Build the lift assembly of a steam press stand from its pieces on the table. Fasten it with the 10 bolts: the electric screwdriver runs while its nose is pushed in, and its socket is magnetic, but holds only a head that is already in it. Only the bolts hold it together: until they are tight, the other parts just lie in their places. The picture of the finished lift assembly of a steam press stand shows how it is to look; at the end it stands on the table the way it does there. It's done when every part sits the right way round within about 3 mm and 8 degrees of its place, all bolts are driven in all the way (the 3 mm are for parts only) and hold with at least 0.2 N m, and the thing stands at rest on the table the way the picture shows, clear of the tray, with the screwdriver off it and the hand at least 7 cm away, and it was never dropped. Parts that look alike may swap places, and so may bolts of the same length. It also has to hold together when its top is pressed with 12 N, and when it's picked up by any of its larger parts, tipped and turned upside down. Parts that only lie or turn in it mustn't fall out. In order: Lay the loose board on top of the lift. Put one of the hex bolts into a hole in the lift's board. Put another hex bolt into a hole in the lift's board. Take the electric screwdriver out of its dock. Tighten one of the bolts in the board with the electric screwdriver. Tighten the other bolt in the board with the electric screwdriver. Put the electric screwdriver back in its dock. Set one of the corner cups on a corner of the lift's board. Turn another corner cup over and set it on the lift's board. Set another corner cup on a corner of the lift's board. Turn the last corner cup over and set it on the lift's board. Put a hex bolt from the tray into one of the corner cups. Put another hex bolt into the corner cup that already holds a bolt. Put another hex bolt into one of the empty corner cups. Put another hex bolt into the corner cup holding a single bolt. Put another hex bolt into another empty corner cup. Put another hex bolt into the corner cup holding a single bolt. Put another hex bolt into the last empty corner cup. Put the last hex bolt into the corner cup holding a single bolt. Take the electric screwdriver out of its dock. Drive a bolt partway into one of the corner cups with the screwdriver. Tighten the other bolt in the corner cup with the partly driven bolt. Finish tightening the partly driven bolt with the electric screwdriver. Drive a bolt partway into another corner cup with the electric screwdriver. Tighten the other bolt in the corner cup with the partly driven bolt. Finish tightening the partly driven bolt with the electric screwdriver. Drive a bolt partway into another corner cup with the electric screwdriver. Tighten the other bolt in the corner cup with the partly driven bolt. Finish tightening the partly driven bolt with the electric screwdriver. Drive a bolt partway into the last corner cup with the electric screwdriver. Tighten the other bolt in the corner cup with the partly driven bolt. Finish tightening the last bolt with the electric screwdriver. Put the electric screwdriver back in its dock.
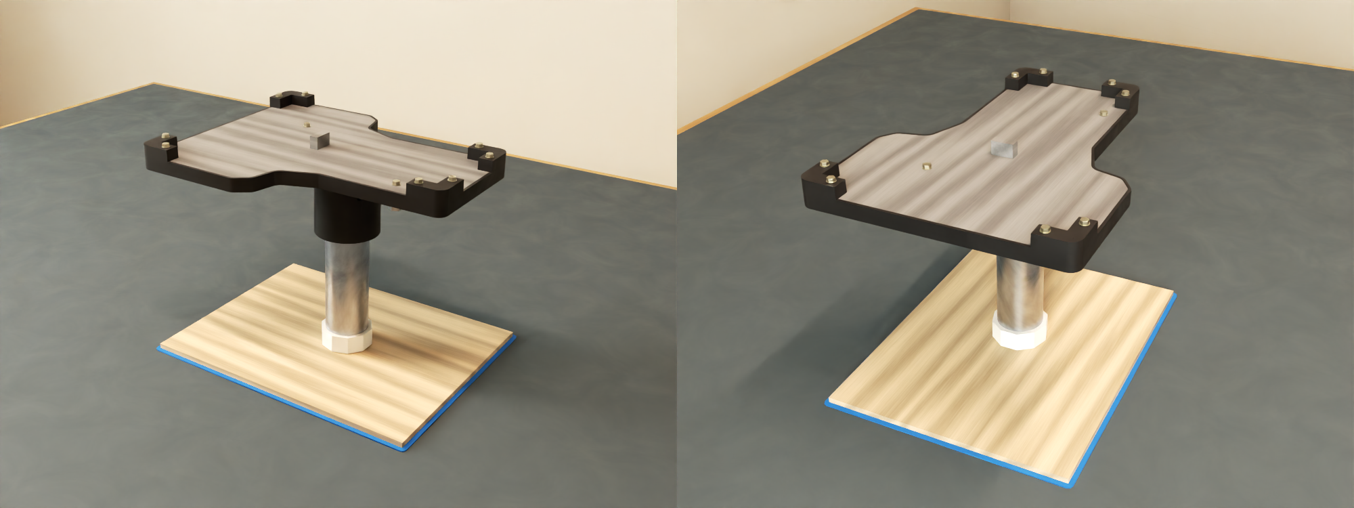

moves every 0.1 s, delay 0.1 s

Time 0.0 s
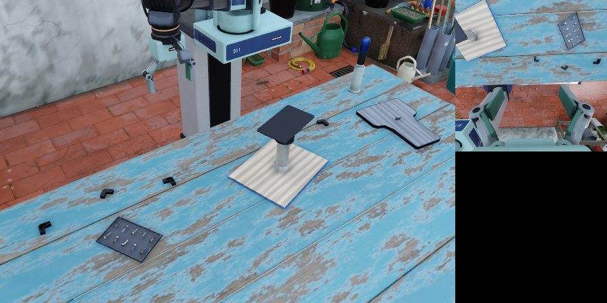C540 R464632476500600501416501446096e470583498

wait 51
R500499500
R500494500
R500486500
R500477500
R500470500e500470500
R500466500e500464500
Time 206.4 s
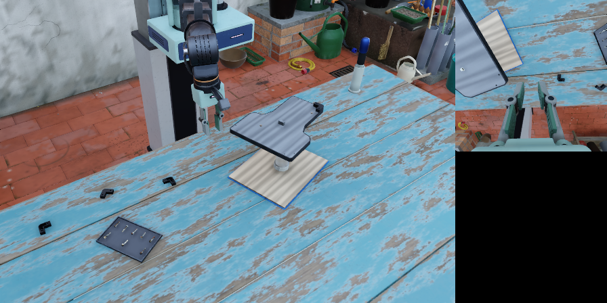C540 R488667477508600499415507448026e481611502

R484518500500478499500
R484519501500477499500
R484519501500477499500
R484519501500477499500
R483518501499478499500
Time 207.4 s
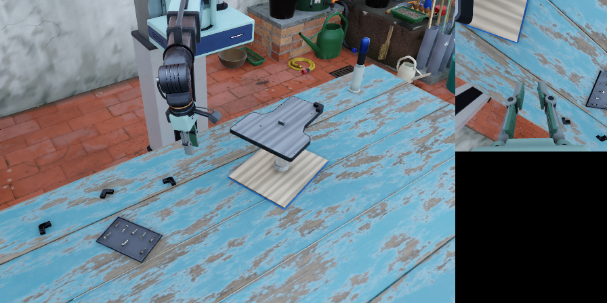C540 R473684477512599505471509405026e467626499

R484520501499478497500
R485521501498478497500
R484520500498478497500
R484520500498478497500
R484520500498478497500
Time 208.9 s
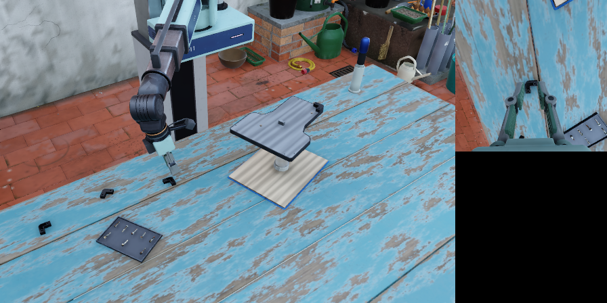C540 R457703477518598510543501410026e450643496

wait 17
R500500500500500500503
R500500500500500500503
R499500500501500499503
R497502499503500496494
R495505499505500493500
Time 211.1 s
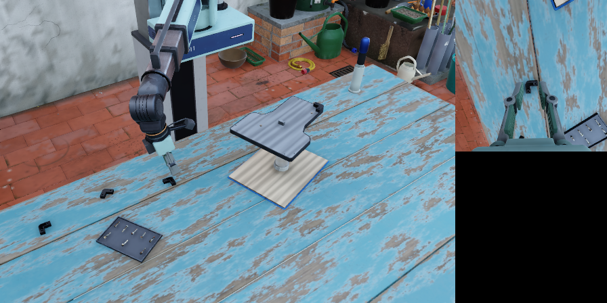C540 R457703477519598510543501410029e450643496

R492508499507500489500
R490511500509499485500
R489513500510499482500
R490514499510499480500
R491514498509499481500
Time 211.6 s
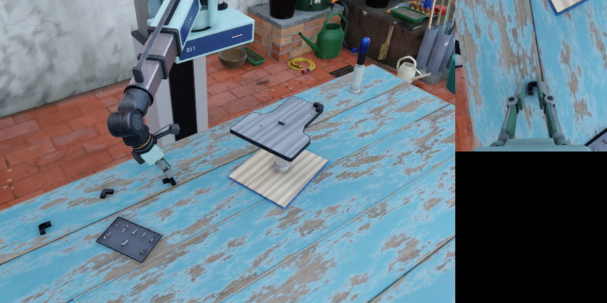C540 R453707477539589523545503411024e438650489

R492514499507499484500
R494512499504499488500
R497511500503499493500
R498509500
R499507500501500499500
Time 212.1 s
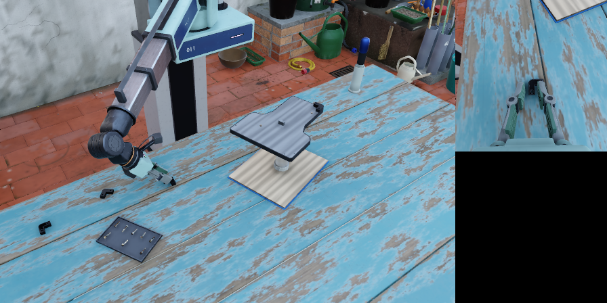C540 R450713477556577531546502411024e426662483

R499504501
hold
hold
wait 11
R500500500500500500476
hold
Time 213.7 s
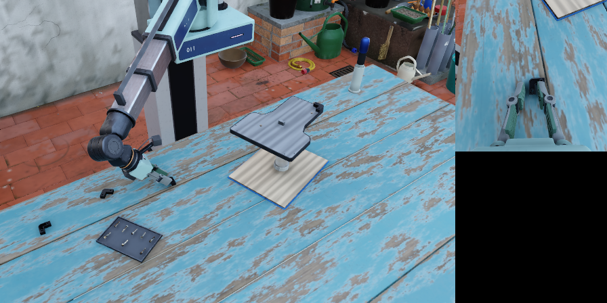C540 R450715477556577531546502411024e425664483

hold
hold
hold
hold
R500498500
R500495499499500501500
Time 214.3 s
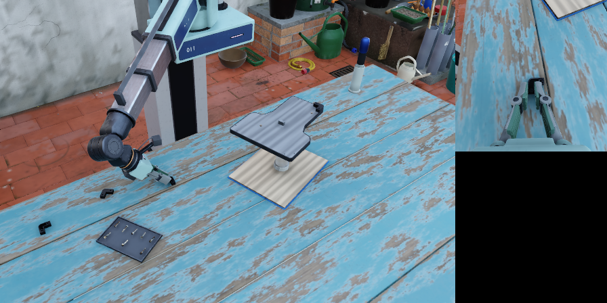C540 R450715477556577531546502411012e425664483

R500492500497500504500
R501491501495500507500
R502492502493499511500
R502494502490499515500
R503496502488498518500
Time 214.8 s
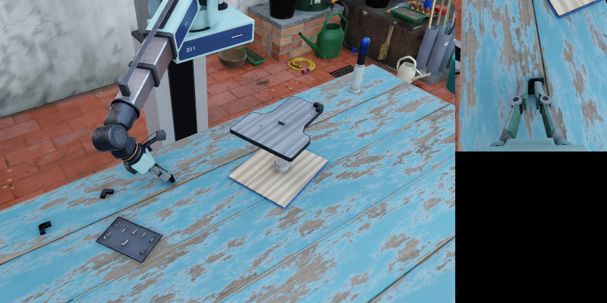C540 R450711477548584526547500412012e429658485

R502497502487497518500
R502497502487497518500
R502497501487496518500
R503496502486495518500
R503496502486495518500
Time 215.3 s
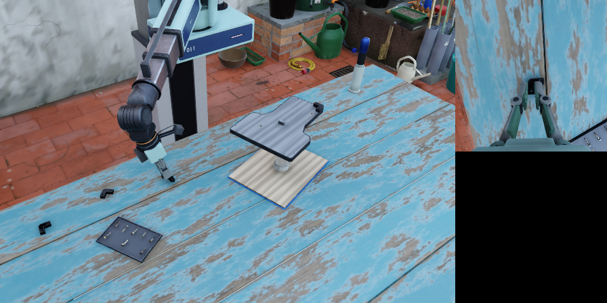C540 R451710478520597509551497414012e443649496

R503496502486495517500
R502496502487495517500
R502497502488495518500
R503498502489497519500
R502499501489498520500
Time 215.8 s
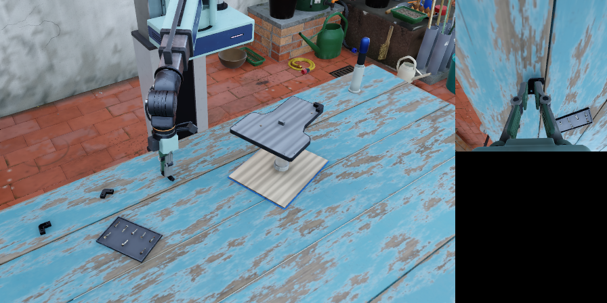C540 R452708479492599489559496420012e457646508

R502501502489499520500
R502502502489499520500
R503502501488498519500
R503502501487496518500
R503502502486495517500
